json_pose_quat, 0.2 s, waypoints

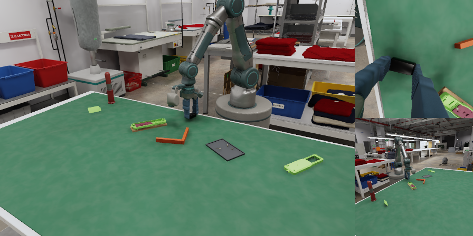R 386 -191 31, 3 -1 -100, 96 -27 3, 53. Base. Camera 1449 383 588, -78 -47 -43, -50 86 -2
{"arm": {"position": [0.386, -0.191, 0.031], "rotation": [0.014, 0.798, 0.602, 0.010], "gripper": 0.053}, "base": [0.000, 0.000, 0.000]}

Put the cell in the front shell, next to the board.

{"arm": {"position": [0.386, -0.191, 0.049], "gripper": 0.044}}
